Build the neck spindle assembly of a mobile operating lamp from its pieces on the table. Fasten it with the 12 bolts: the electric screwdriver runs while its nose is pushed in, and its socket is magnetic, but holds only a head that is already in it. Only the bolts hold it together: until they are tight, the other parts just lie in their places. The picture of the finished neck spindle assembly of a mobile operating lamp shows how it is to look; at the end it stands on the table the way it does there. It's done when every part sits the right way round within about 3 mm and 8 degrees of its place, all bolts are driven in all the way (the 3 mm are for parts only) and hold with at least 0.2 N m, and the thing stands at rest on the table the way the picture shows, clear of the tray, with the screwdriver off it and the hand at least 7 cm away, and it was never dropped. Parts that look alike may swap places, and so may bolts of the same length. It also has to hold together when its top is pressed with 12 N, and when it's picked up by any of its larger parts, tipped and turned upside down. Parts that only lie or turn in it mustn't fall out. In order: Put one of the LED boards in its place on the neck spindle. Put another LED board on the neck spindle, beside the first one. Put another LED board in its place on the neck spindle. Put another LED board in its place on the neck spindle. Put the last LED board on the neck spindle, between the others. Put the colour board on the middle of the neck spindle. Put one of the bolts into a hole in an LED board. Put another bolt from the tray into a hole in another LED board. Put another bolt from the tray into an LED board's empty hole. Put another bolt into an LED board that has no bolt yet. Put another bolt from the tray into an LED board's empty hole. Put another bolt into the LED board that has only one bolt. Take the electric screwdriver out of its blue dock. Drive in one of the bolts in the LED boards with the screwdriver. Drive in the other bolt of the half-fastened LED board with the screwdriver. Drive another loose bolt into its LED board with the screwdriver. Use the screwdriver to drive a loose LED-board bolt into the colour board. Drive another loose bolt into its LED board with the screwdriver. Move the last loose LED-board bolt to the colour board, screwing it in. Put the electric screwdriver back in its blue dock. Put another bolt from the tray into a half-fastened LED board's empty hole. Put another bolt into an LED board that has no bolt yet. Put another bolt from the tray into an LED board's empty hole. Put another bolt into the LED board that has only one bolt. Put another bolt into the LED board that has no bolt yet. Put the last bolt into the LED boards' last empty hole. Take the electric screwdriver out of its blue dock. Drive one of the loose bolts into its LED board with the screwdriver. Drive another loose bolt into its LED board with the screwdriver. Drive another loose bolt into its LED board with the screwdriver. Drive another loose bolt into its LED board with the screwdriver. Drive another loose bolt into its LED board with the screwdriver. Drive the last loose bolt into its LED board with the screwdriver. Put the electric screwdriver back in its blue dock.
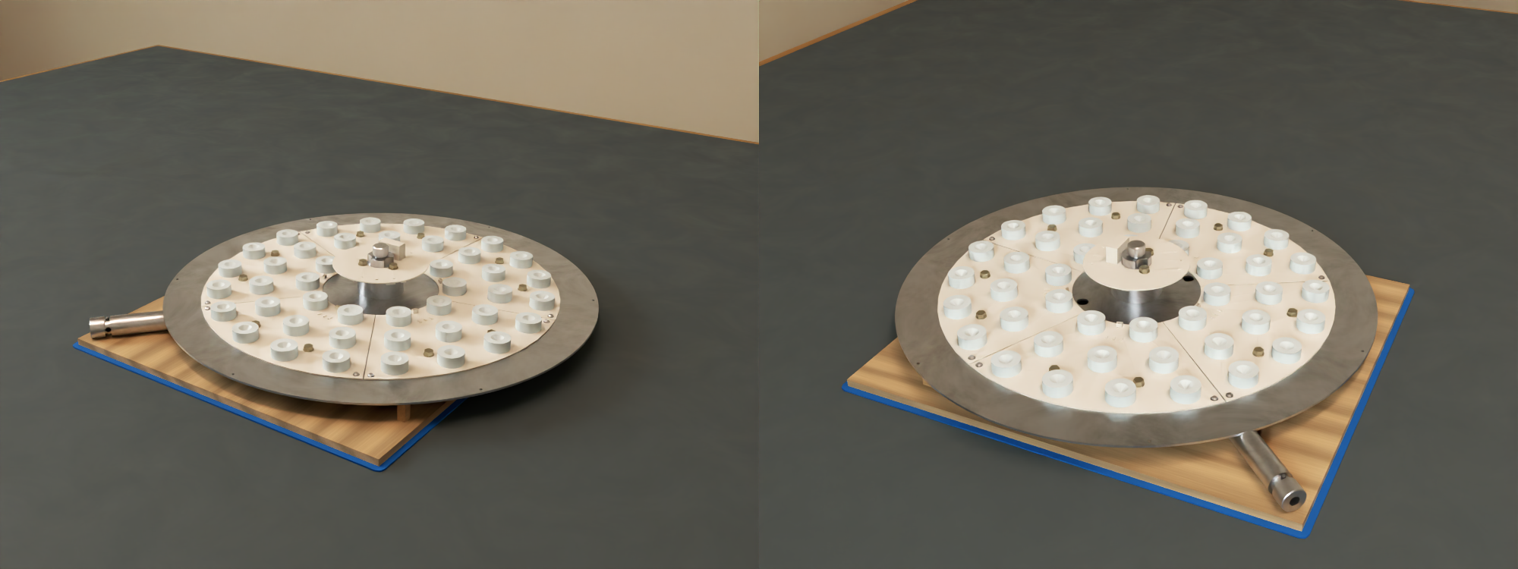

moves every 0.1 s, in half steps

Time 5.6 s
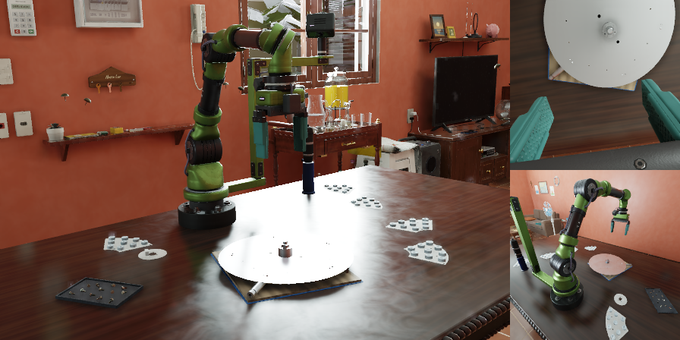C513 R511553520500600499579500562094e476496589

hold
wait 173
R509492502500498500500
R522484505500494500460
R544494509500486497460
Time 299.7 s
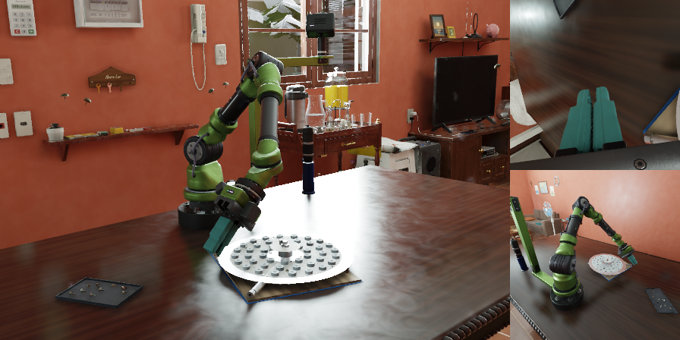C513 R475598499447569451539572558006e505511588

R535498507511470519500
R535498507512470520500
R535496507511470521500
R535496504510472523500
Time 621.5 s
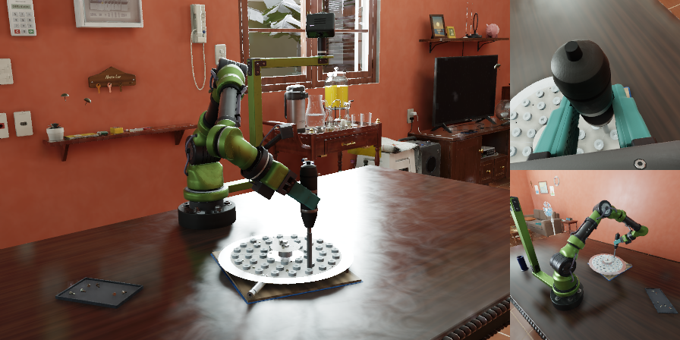C513 R526577512573561530538500407037e484513567

hold
hold
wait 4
R500504500
R501506498
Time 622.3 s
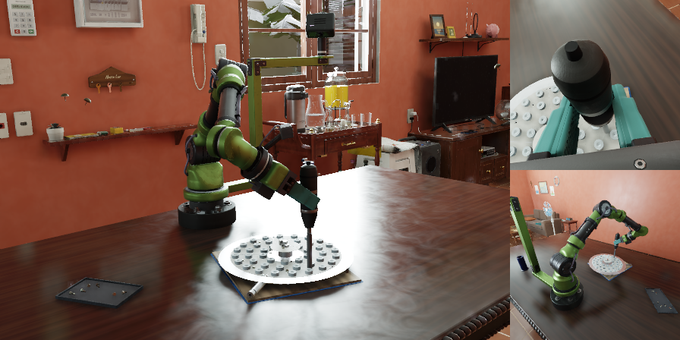C513 R526577512573561530538500407037e484513567

R503506500
R502506501
R502506501
hold
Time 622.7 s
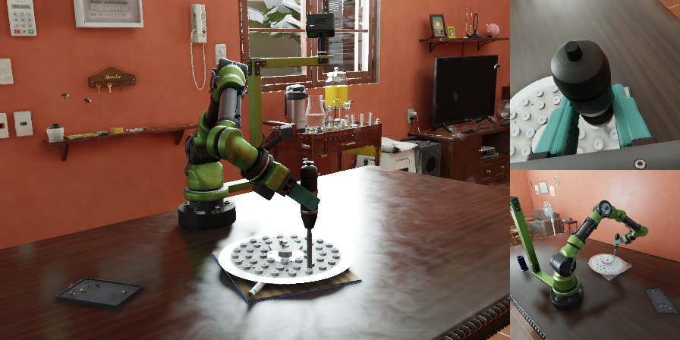C513 R526577512573561530538500407037e484513567

R502506501
hold
R499506502
hold
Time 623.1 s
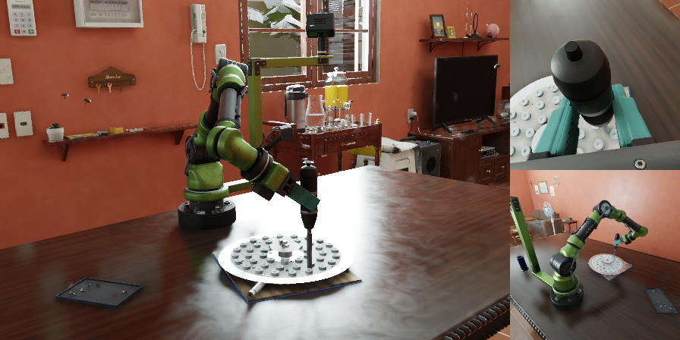C513 R526578512573561529538499407037e484513567

hold
hold
hold
R501506498
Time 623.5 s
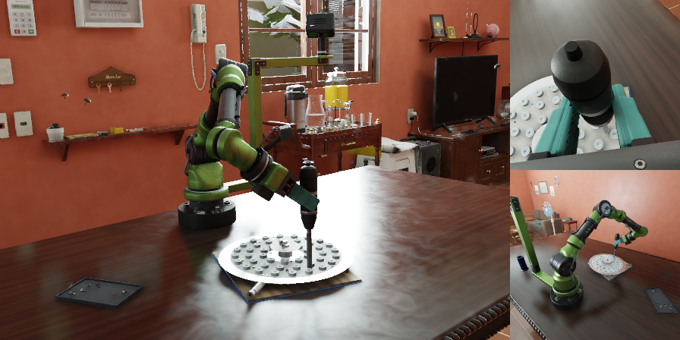C513 R526578512573561530538499407037e484513567

R500506500
hold
R500506500
hold
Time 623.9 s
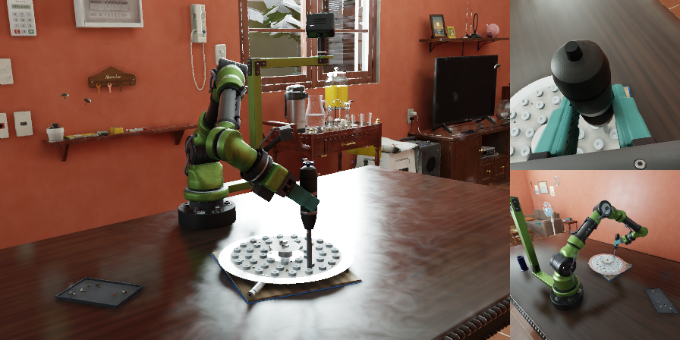C513 R526578512573561530538500407037e484513567

hold
R500506500
R500508500
hold
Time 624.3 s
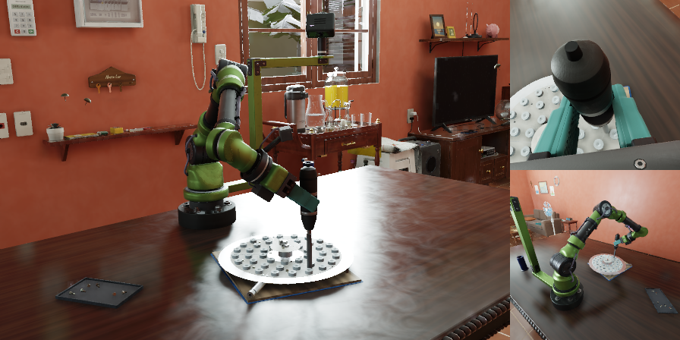C513 R526578512574561530538500407037e484514567

hold
hold
hold
hold
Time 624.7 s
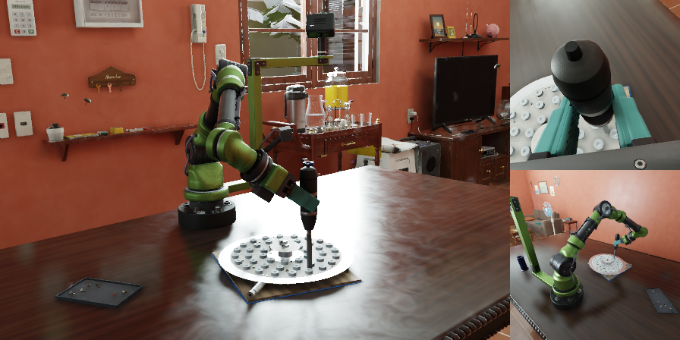C513 R526578512574561530538500407037e484514567

hold
hold
hold
hold
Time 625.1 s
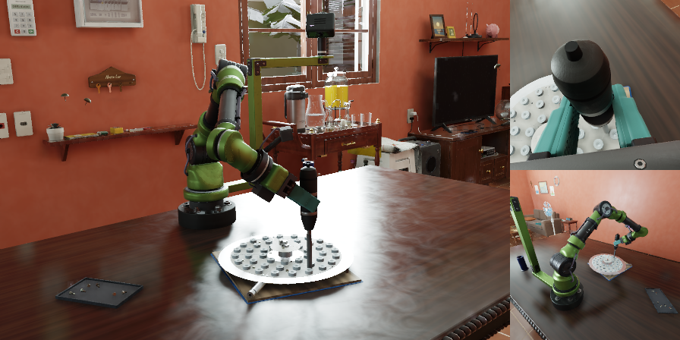C513 R526578512573561530538500408037e484514567

hold
hold
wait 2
R500502500
R502500501
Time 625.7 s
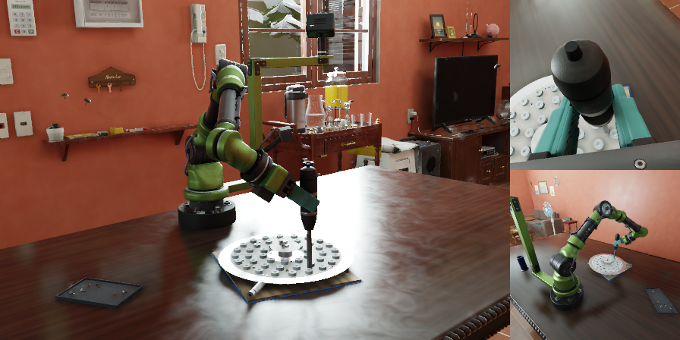C513 R526578512574561530538500407037e484514567

R500500500
R500498500
hold
hold
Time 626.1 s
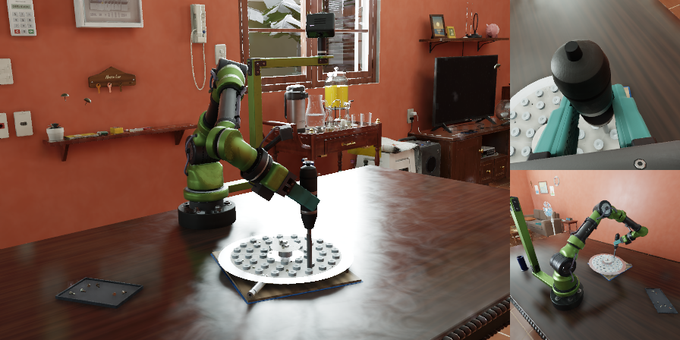C513 R526577512573561530538500407037e484513567

hold
hold
hold
hold
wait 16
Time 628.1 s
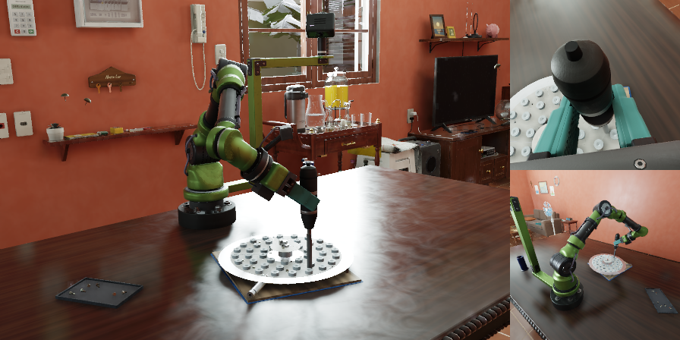C513 R526577512573561530538500407037e484513567

hold
hold
hold
hold
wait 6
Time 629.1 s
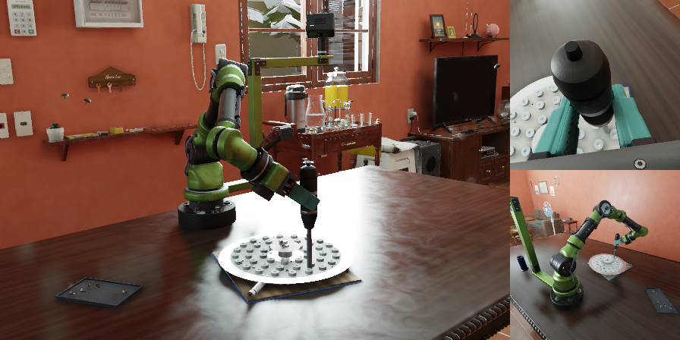C513 R526577512573561530538500407037e484513567

hold
hold
hold
hold
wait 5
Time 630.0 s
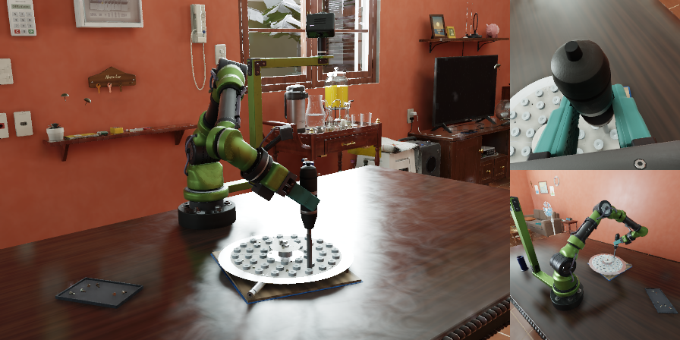C513 R526577512573561530538500407037e484513567

hold
hold
hold
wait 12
R501500498
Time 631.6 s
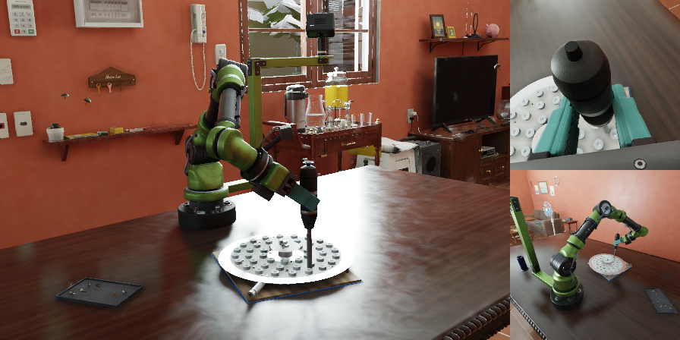C513 R526577512573561530538500407037e484513567

R501498498
R500496500
R499494502
R500490500
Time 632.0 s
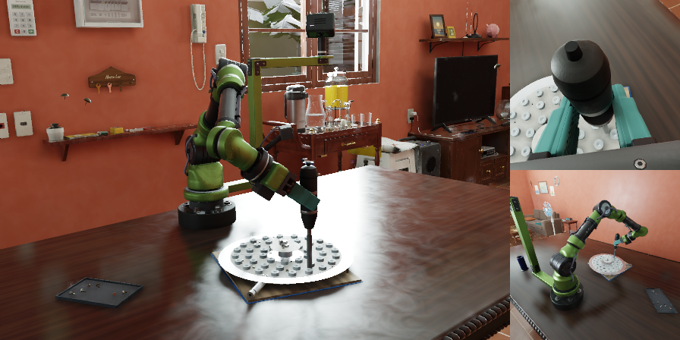C513 R526577512573561529538499407037e484513567

R498488499
R494482498
R487484497
R477488494
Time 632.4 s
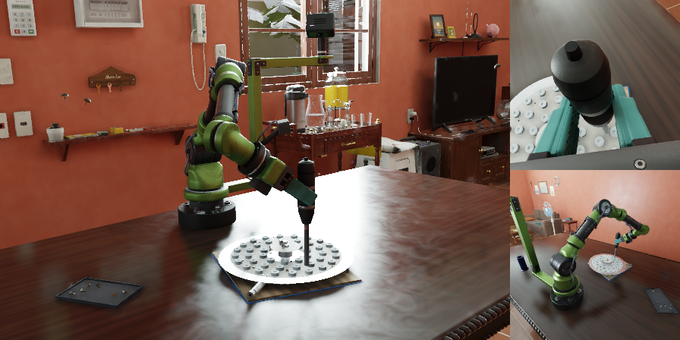C513 R524574512573562529538500407037e483512568

R466494491
R468498492
R478502495
R488502496
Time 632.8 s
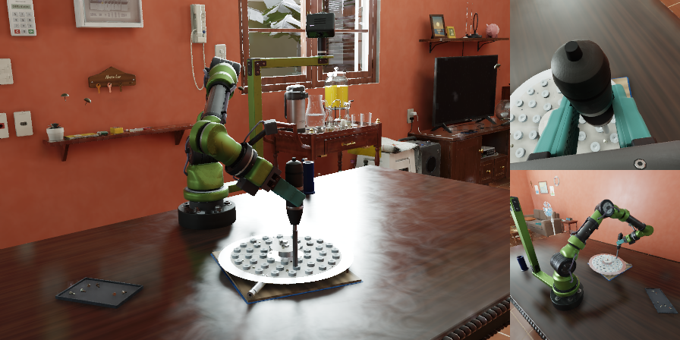C513 R518575510573561529538500407037e480513566

hold
hold
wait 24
R499494502
R498484506497498500500
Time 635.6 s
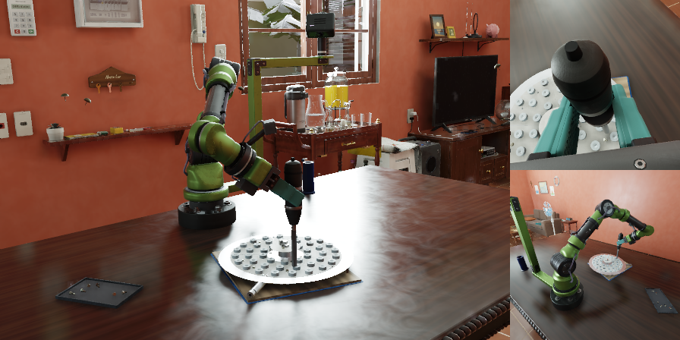C513 R518574510573562530538499407037e480513566

R497482513492494501500
R497490520483490502500
R496498528478488503500
R497502533473486505500
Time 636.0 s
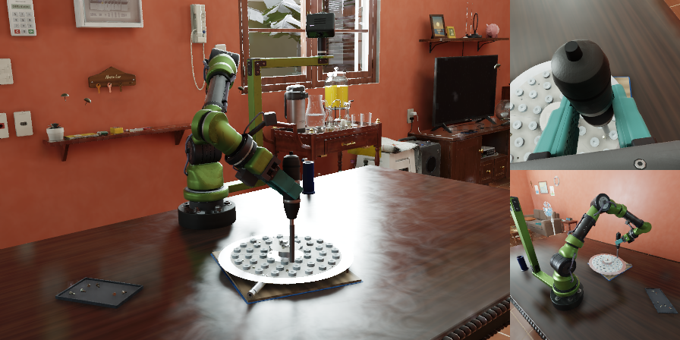C513 R517573515570567526545487411037e480507572

R496504538472482506500
R496506538472480506500
R496508538472480506500
R495512539472480506500
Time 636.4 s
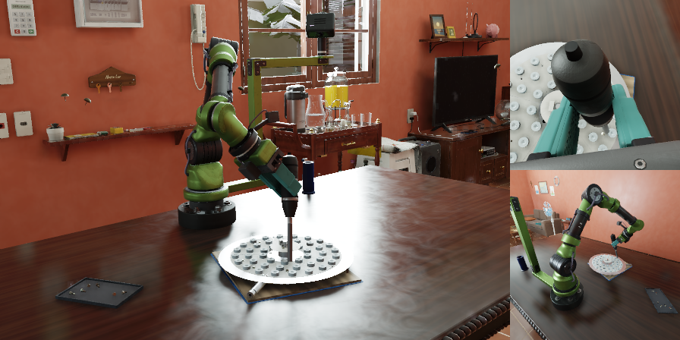C513 R516575524563576520558472424037e479500582

R492516537472480506500
R490518535474480507500
R490518533477482507500
R492516529481484505500
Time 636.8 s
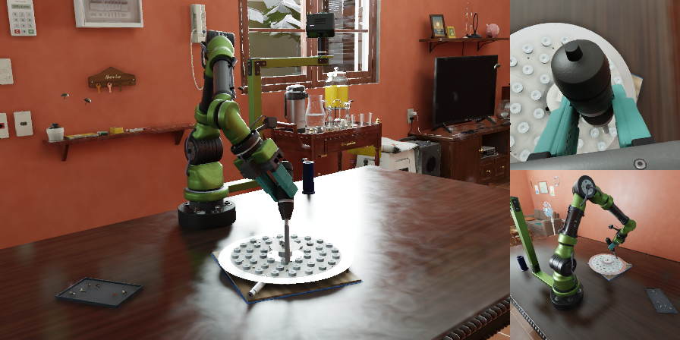C513 R515578531557581513568463438037e477495591

R494516523485486506500
R496516518489490504500
R497512510493494502500
hold
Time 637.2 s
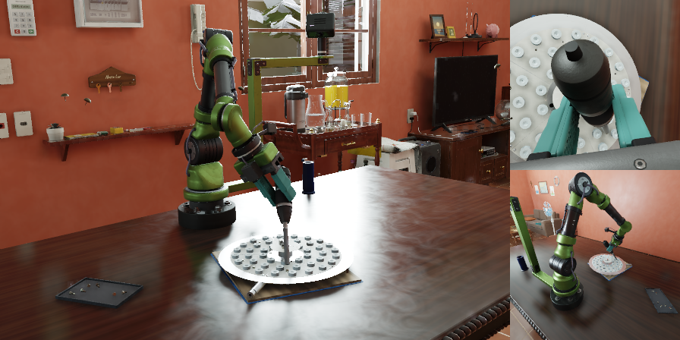C513 R514582535553584510574460447037e475494595

hold
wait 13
R498500499
R500504497
R501506496
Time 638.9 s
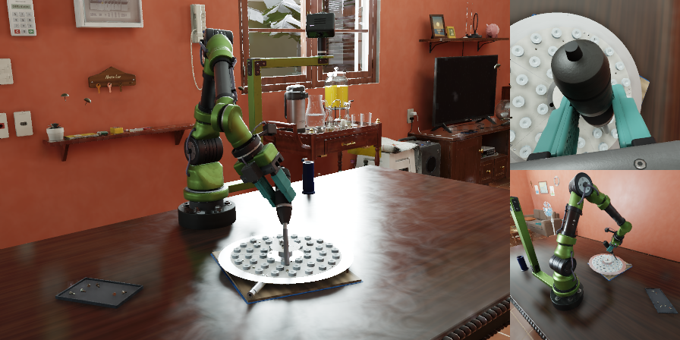C513 R514583534553584510574460447037e476494594

R501504496
R500502497
R498502496
R498502496
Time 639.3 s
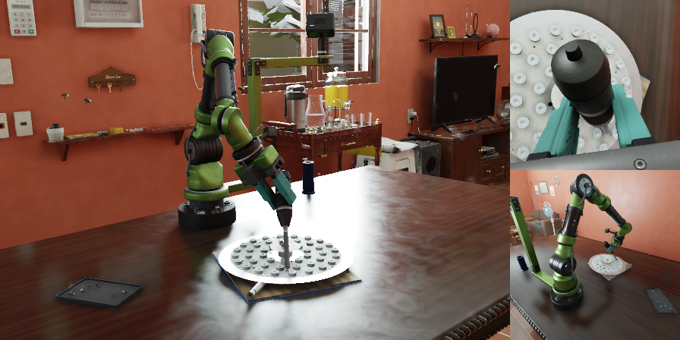C513 R514584533553584510574460447037e476494593

R500502497
hold
R500500497
hold
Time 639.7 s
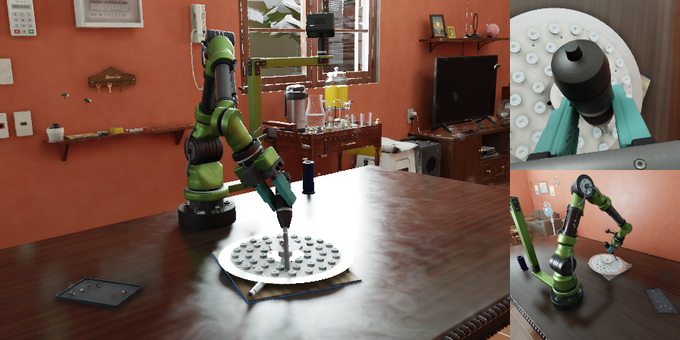C513 R514584533553584510574460447037e477495593

hold
R500502500
R501502498
hold
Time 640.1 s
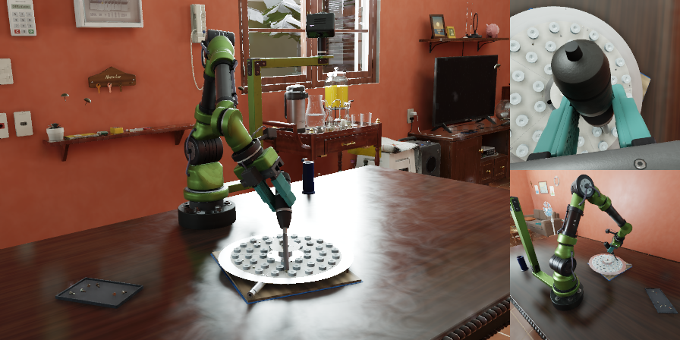C513 R513585533552585510574460447037e477495593

hold
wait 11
R500500500
R499496502
hold
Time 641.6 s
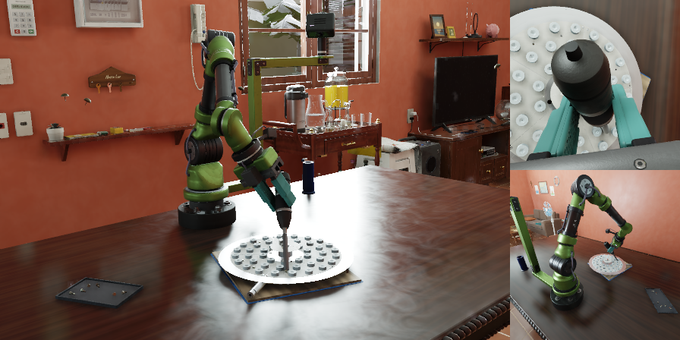C513 R513585533553584510575460447037e477495592

R500496503
R500496503
R500494503
R499492504
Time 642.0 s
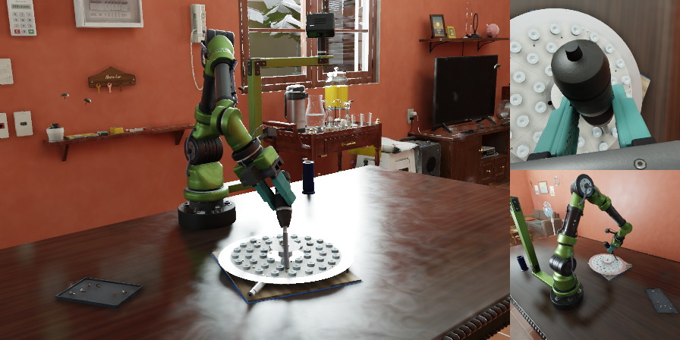C513 R513584533553584510574460447037e476494593

R499492504
R499492504
R499490504
R499490504
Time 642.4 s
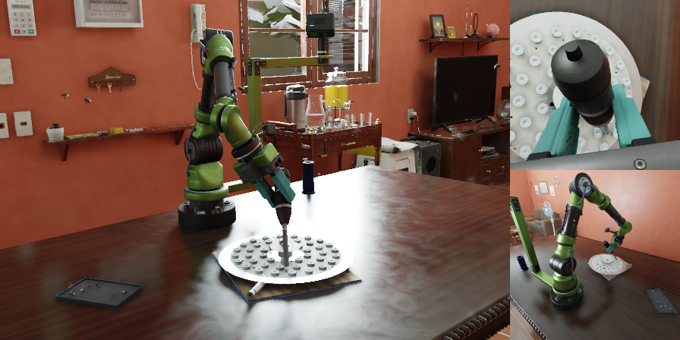C513 R513583534553584510574460447037e475494594

R498490506
R498490506
R500492503
hold
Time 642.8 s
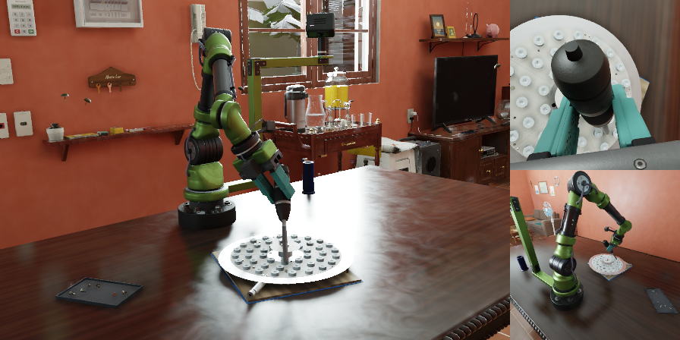C513 R513581535553584510574460447037e475493596

hold
hold
R499498502
hold
R500498500
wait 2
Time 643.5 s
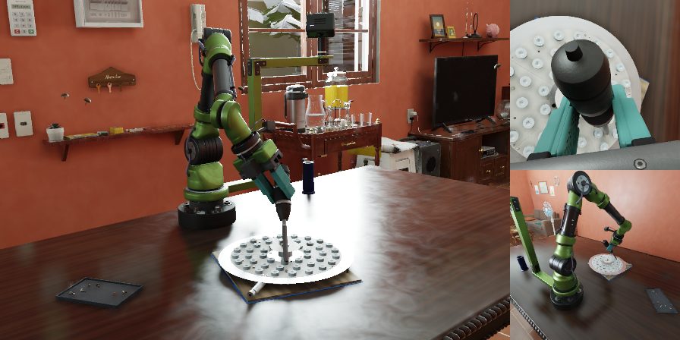C513 R513581536553584510574460447037e474493596

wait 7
R501490496503500500500
R502482491508502499500
R501478483515504497500
R503480474521504496500
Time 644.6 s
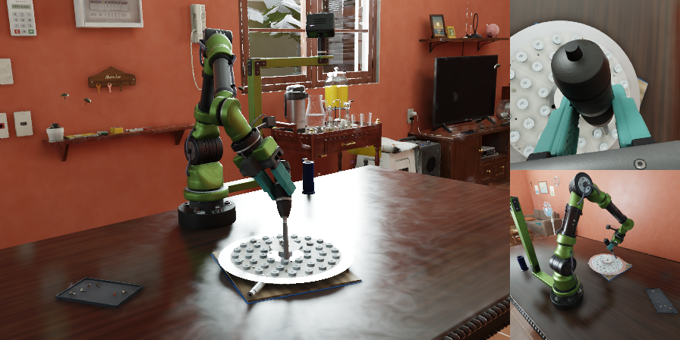C513 R513578534554583515573462443037e476494593

R503482467527504498500
R503482464531506496500
R505484461534506496500e522544433
R508486458532506498500
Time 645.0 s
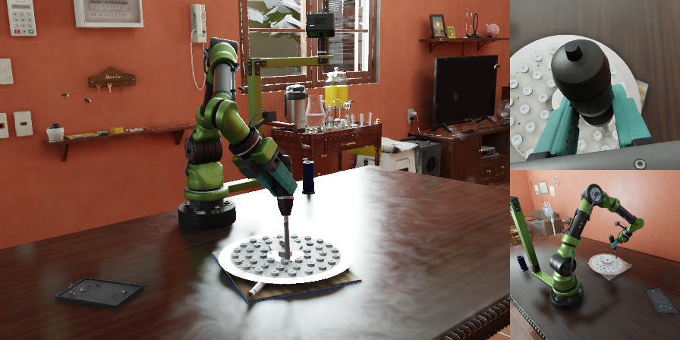C513 R514574526556577531570475433037e480502580

R508488458532504498500
R507488459532504498500
R505492461528504499500
R504496465524504499500
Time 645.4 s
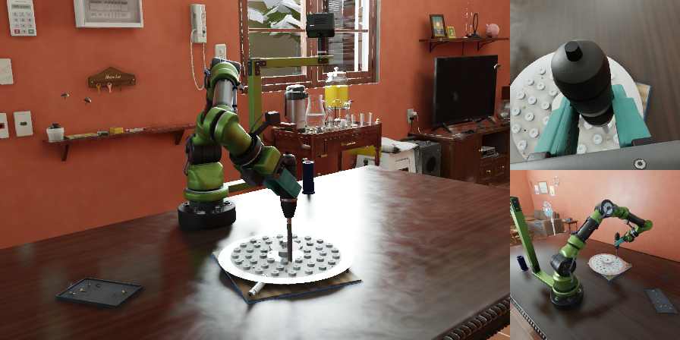C513 R515573517557567547569492428037e480514565

R504500475518504499500
R502504484513502500500
R502502491508502499500
R501500496
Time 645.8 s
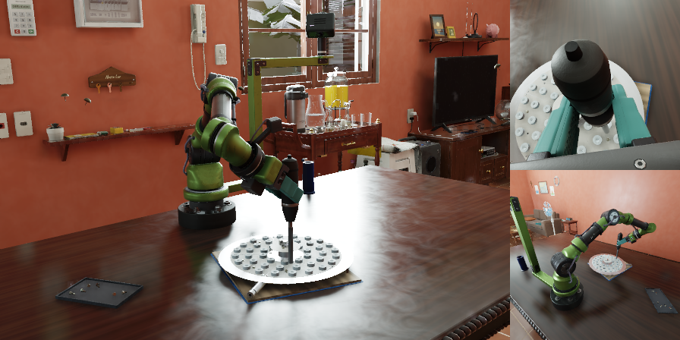C513 R516573513558562553567500426037e478522558

hold
hold
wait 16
R497496500
R494486501497498498500
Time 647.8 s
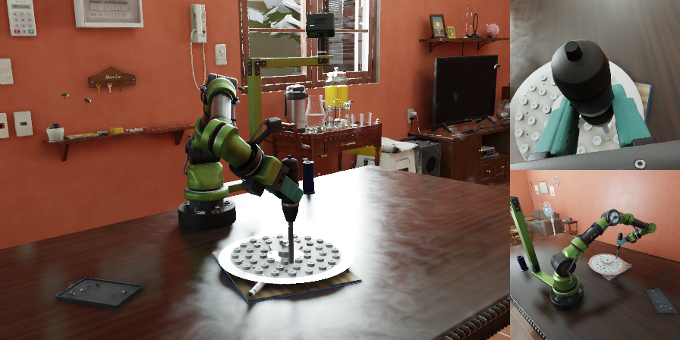C513 R516573513559562553567500426037e478522558

R489480504495498493500
R480488512490496487500
R470500519484496482500
R464506523479494478500
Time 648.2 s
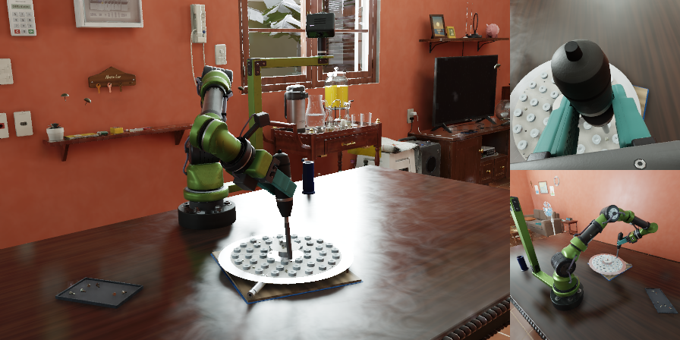C513 R513571514562561550568490428037e475516562

R462510526477494477500
R462514529476494476500
R463518527476494476500
R466520527477494477500
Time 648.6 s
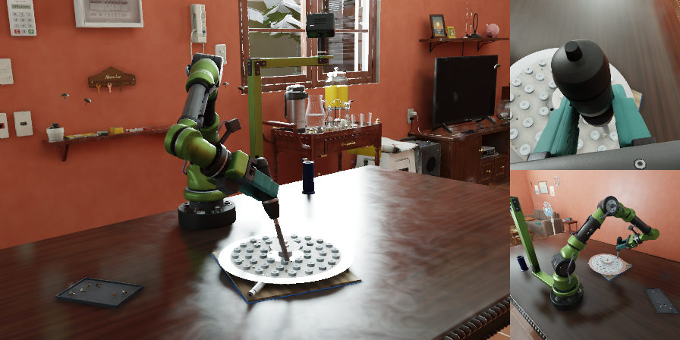C513 R504575521572557541566462436037e470509567

R468520528478494480500
R471520523479496481500
R477518520484498485500
R483518512487498490500
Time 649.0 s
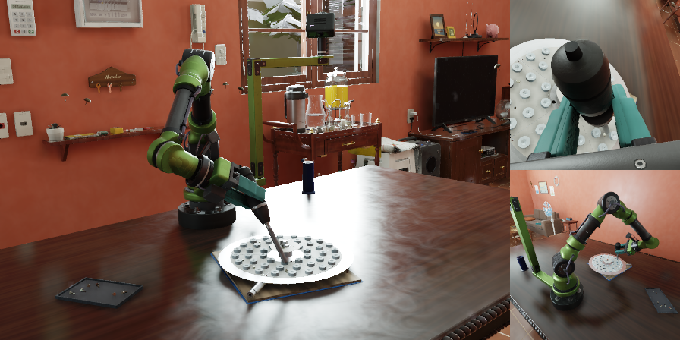C513 R497579526578552534561444445037e465506570

R489516507492498494500
R495508503
hold
R500498500
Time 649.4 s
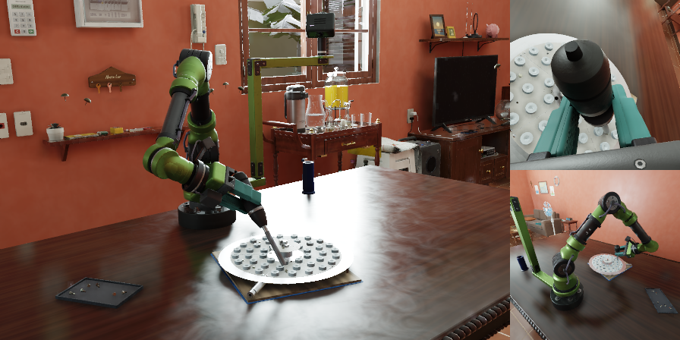C513 R496582527579551533560440447037e463506569

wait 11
R501500498
R502504497
R502504497
R502502497
